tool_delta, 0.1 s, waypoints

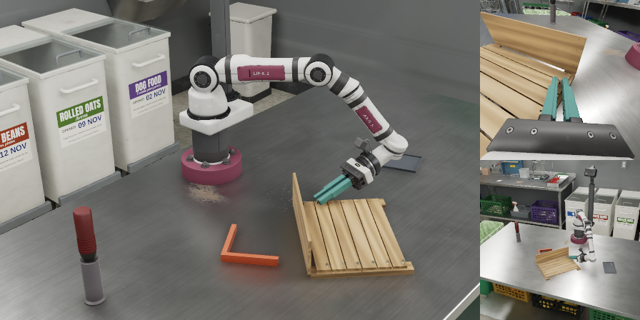R 180 921 1580, -82 37 -43, -46 1 89, 8. Camera 952, -1 45 89, 100 3 0

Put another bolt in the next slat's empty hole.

R504500495499500499499
